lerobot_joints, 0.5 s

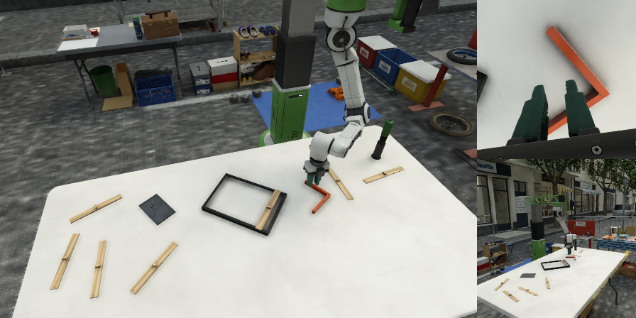R joints -67 25 106 111 -24 -102 -48, 610 -155 76, 1 -1 -100, -3 100 -1, 24. Torso joints 561. Base. Camera 1386 -649 1032, -72 15 -68, 23 97 -3
{"j1.pos": -66.9, "j2.pos": 24.7, "j3.pos": 106.4, "j4.pos": 111.4, "j5.pos": -24.1, "j6.pos": -102.3, "j7.pos": -48.4, "grip.pos": 25, "t1.pos": 561.4, "forward.pos": 0.0, "left.pos": 0.0, "turn_left.pos": 0.0}

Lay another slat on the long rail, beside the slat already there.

{"j1.pos": -90.2, "j2.pos": 27.2, "j3.pos": 118.7, "j4.pos": 117.2, "j5.pos": -24.3, "j6.pos": -102.2, "j7.pos": -80.4, "grip.pos": 25, "t1.pos": 561.3, "forward.pos": 0.0, "left.pos": 0.0, "turn_left.pos": 0.0}
